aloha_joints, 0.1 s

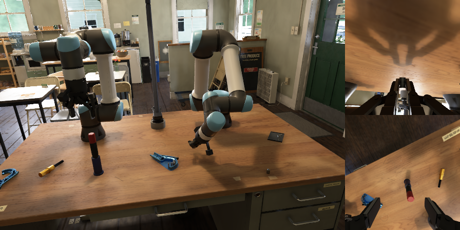R joints -5 -1 94 92 90 20, 553 -330 331, 1 0 -100, -42 -91 -1, 85. L joints 9 21 110 92 74 22, 400 167 55, -65 -18 -74, 32 -95 -5, 13. Camera 1472 -83 659, -92 12 -37, 14 99 -4
[0.152, 0.372, 1.928, 1.598, 1.292, 0.390, 0.15, -0.090, -0.020, 1.634, 1.614, 1.568, 0.345, 1.00]

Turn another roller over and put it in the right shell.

[0.184, 0.319, 1.961, 1.743, 1.331, 0.503, 0.00, -0.090, -0.021, 1.635, 1.614, 1.568, 0.345, 1.00]
